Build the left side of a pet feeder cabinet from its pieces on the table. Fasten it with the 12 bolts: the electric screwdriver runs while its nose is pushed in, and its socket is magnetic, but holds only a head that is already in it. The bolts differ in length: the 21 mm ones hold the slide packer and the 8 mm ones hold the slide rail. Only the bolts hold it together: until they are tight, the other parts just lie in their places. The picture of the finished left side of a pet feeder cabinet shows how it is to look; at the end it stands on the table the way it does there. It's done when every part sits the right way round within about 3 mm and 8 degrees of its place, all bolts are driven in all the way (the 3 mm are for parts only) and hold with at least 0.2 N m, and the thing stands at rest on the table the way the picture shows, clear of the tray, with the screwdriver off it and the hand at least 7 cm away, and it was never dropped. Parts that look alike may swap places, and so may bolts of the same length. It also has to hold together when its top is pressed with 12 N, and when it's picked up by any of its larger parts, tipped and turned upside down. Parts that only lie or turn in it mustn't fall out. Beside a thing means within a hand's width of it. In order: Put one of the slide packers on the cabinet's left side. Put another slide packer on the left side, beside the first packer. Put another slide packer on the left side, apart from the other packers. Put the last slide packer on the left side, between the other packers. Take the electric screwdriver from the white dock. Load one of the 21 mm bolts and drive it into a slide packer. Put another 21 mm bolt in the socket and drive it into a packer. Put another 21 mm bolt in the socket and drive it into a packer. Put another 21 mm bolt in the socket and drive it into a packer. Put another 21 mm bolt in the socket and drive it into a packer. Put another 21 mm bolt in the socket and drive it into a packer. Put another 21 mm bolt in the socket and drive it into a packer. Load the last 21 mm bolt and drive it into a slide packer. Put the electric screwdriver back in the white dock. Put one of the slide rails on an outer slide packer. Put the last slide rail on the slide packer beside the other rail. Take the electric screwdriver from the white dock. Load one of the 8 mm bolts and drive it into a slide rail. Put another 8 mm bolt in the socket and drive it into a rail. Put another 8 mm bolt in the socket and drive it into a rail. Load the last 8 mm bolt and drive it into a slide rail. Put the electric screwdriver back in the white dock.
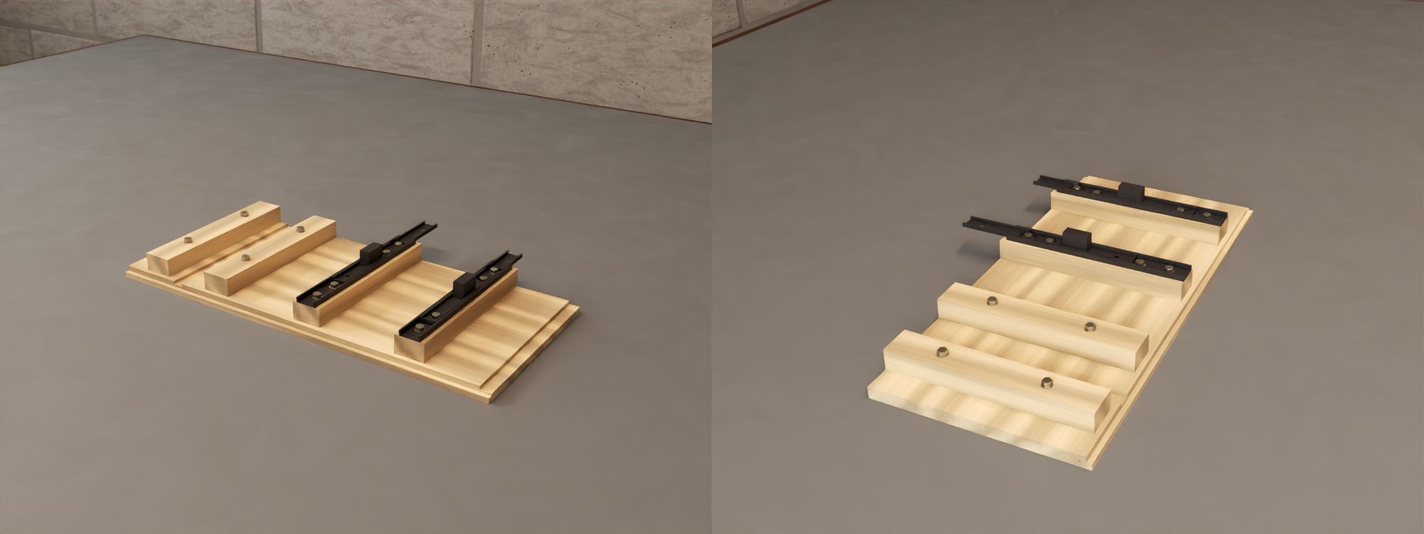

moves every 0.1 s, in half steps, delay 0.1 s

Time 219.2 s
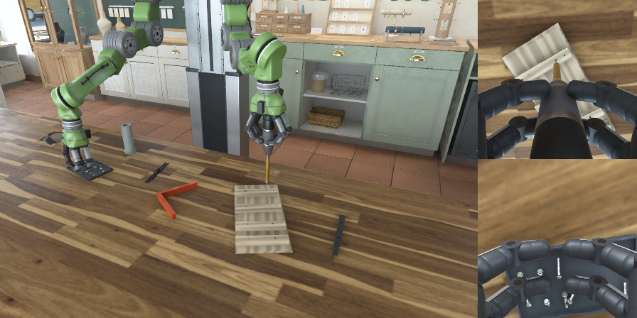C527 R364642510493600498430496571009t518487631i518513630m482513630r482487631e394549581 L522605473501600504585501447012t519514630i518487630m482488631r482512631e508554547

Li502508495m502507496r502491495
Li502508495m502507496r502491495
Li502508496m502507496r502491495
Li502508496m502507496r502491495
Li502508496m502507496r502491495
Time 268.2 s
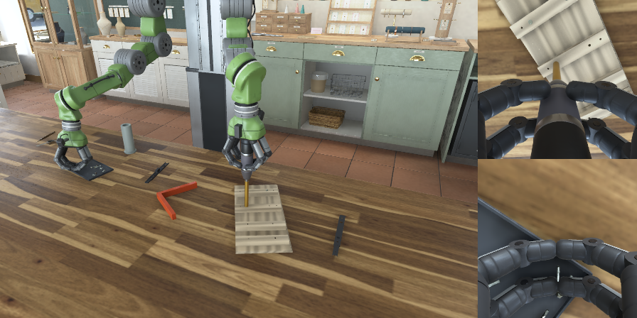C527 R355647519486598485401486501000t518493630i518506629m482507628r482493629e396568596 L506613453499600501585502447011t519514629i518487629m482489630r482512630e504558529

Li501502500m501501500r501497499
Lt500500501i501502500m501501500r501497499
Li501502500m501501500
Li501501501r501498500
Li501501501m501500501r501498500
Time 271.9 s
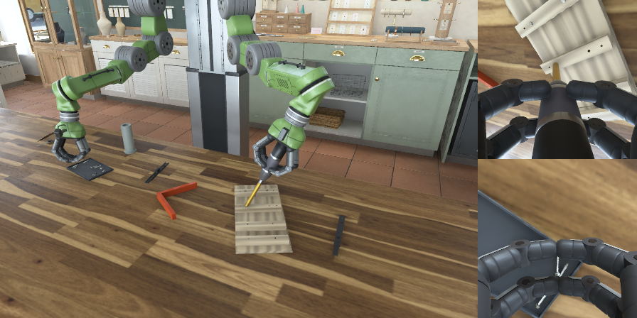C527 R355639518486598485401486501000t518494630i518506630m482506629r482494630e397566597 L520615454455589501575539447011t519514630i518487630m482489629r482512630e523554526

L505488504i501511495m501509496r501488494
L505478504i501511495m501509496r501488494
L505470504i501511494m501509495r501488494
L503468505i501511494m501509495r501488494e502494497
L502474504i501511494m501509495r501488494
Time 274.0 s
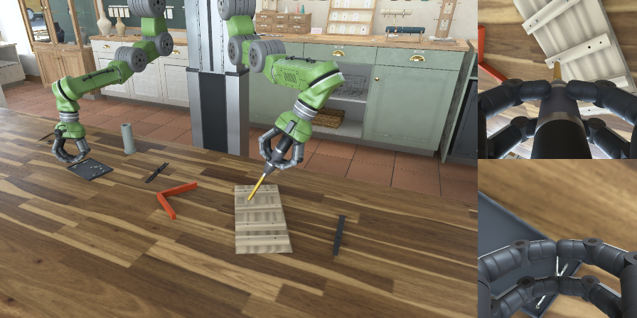C527 R355639518486598485401486501000t518494630i518506630m482506629r482494630e397566597 L522610454452588501574541447010t519514630i518487630m482490630r482512630e525551526

Li502511493m502509495r502488493
Li502511493m502509495r502488493
Li502511493m502509495r502488493
Li502511493m502509495r502488493
Li502511493m502509495r502488493
Li502511493m502509495r502488493
Li502511493m502509495r502488493
Li502511493m502509495r502488493
Li502511493m502509495r502488493
Li502511493m502509495r502488493
Li502511493m502509495r502488493
Li502511493m502509495r502488493
Li502511493m502508495r502488493
Li502511493m502508495r502488493
Li502511493m502509495r502488493
Li502511493m502509495r502488493
Li502511493m502508495r502488493
Li502511493m502508495r502488493
Li502511493m502508495r502488493
Li502511493m502508495r502488493
Li502511493m502508495r502488493
Li502511493m502508495r502488493
Li502511493m502508495r502488493
Li502511493m502508495r502488493
Li502511493m502508495r502488493
Li502511493m502508495r502488493
Li502511493m502508495r502488493
Li502511493m502508495r502488493
Li502511493m502508495r502488493
Li502511493m502508495r502488493
Li502511493m502508495r502488493
Li502511493m502508495r502488493
Lt499494495i502511493m502508495r502488493
Li502511493m502508495r502488493
Li502511493m502509495r502488493
Li502511493m502509495r502488493
Li502511493m502509495r502488493
Li502511493m502509495r502488493
Li502511493m502509495r502488493
Li502511493m502509495r502488493
Li502511493m502509495r502488493
Li502511493m502509495r502488493
Li502511493m502509495r503488493
Li502511493m503509495r503488493
Li502511493m503509495r503488493
Li502511493m503509495r503488493
Li503511493m503509495r503488493
Li503511493m503509495r503488493
Li503511493m503509495r503488493
Li503511493m503509495r503488493
Lt499493496i503511493m503509495r503488493
Li503511493m503509495r503488493
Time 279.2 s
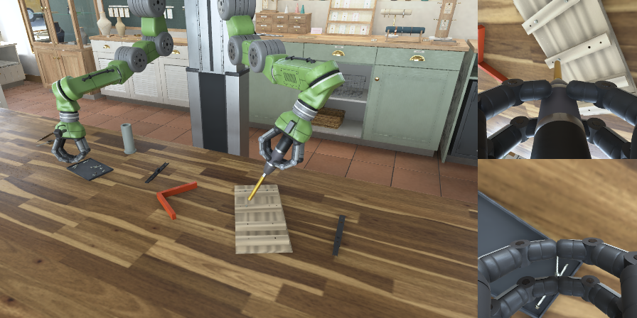C527 R355639518486598485401486501000t518494630i518506630m482506629r482494630e397566597 L522610454452588501574541447011t519514630i518487630m482489630r482512631e525551526

Li503511493m503509495r503488493
Li503511493m503509495r503488493
Li503511493m503509495r503488493
Li503511493m503509495r503488493
Li503511493m503509495r503488493
Li503511493m503509495r503488493
Li503511493m503509495r503488493
Li503511493m503509495r503488493
Li503511493m503509495r503488493
Li503511493m503509495r503488493
Li503511493m503509495r503488493
Li503511493m503509495r503488493
Li503511493m503509495r503488493
Li503511493m503509495r503488493
Li503511493m503509495r503488493
Li503511493m503509495r503488493
Li503511493m503509495r503488493
Li503511493m503509495r503488493
R501498506500504497500t500502499i500497498m500497499r500503498 Li503511493m503509495r503488493
R501500511500512497500t500497499i500502499m500502500r500498499 Li503511493m503509495r503488493
R502502520501526493500t500494500i500506500m500506501r500494500 Li503511493m503509495r503488493
R503504528502540491500t500494501i500507501m500506501r500493501 Li503511493m503509495r503488493
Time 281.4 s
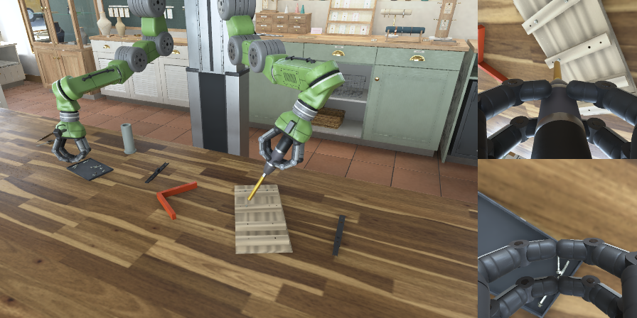C527 R355640520487598487401489510001t518491630i518508629m482508630r482492629e397566598 L522610454452588501574541447011t519514630i518488630m482489630r482512631e525551526

R502506532503548490500t500496501m500505501r500495501 Li503511493m503509495r503488493
R504506534503550490500 Li503511493m503509495r503488493
R504508534504550488500 Li503511493m503508495r503488493
R504506531505548491500 Li503511493m503508495r503488493
R503504525505538494500 Li503511493m503509495r503488493
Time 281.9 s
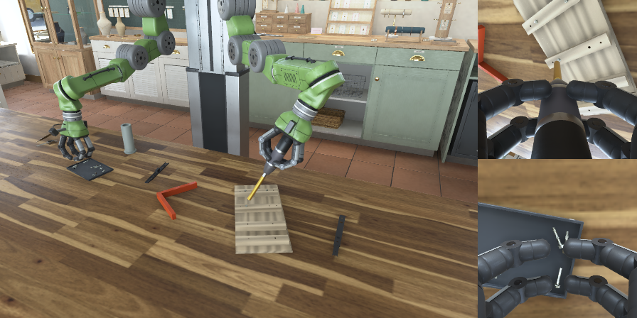C527 R356641528492600494414496551010t518487631i518513630m482513631r482487630e397564600 L522610454452588501574541447011t519514630i518487630m482489630r482512631e525551526

R502502520504526495500e502508504 Li503511493m503509495r503488493
Li503511493m503509495r503488493
R501500506500504500500 Li503511493m503509495r503488493
Li503511493m503509495r503488493
Li503511493m503509495r503488493
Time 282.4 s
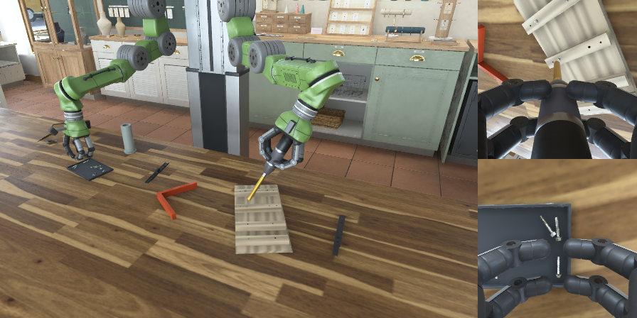C527 R357642530493600497421497561010t518487631i518513630m482513631r482487630e398565601 L522610454452588501574541447011t519514630i518487630m482489630r482512631e525552526

Li503511493m503509495r503488493
Li503511493m503509495r503488493
Li503511493m503508495r503488493
Li503511493m503508495r503488493
Li503511493m503509495r503488493
Li503511493m503509495r503488493
Li503511493m503508495r503488493
Li503511493m503508495r503488493
Li503511493m503508495r503488493
Li503511493m503508495r503488493
Li503511493m503508495r503488493
Li503511493m503508495r503488493
Li503511493m503508495r503488493
Li503511493m503508495r503488493
Li503511493m503508495r503488492
Li503511493m503508495r503488492
Li503511493m503508496r503488493
Li503511493m503508496r503488493
Li503511493m503508496r503488493
Li503511493m503509496r503488493
Li503511493m503509496r503488493
Li503511493m503508495r503488493
Li503511493m503508495r503488493
Li503511493m503508495r503488493
Li503511493m503508495r503488492
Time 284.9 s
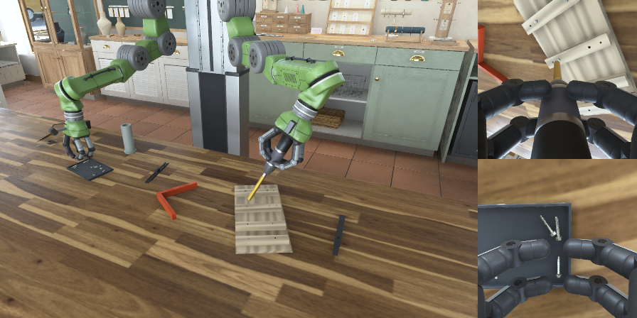C527 R357642530493600497421497561010t518487631i518513630m482513631r482487630e398565601 L522610454452588501574541447011t519514630i518487630m482489630r482512630e525552526

Li503511493m503508495r503488492
Li503511493m503508495r503488492
Li503511493m503508496r503488493
Li503511493m503508496r503488493
Li503511493m503508496r503488493
R502504504496500502500 Li503511493m503508496r503488493
R508512506489500507500e517524526 Li503511493m503508496r503488493
R511518509488500509500 Li503511493m503508495r503488492
R508518506492500507500 Li503511493m503509495r503488492
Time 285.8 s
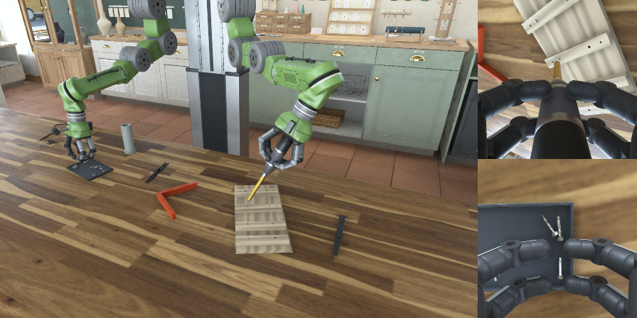C527 R358644530490599493421497561010t518487631i518513631m482513631r482487630e399567603 L522610454452588501574541447011t519514630i518487630m482489630r482512631e525552526

R502512501 Li503511493m503508496r503488493
R500510500 Li503511493m503508496r503488493
R503506500 Li503511493m503508496r503488493
R508504496 Li503511493m503508496r503488493
R511504496 Li503511493m503508496r503488493
